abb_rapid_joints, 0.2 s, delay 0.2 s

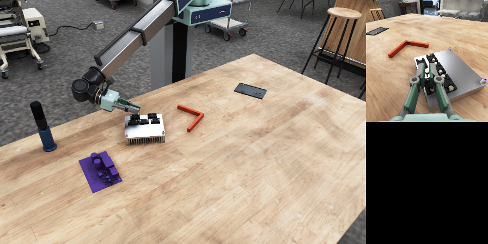R joints 70 74 260 260 69 -106 68, 534 -734 82, 72 65 -25, 67 -75 0, 8. Torso joints 685. Base. Camera 1339 -1187 723, -59 52 -61, 64 77 4
MoveAbsJ [70.2,73.6,259.6,259.6,69.3,-106.2,67.9], vmax, fine, tool0;
g_MoveTo 8.3;
Set_torso [685.0];
Set_base [0.0,0.0,0.0];

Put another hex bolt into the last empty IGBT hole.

MoveAbsJ [70.2,73.3,260.1,260.1,69.6,-106.2,67.6], vmax, fine, tool0;
g_MoveTo 0.4;
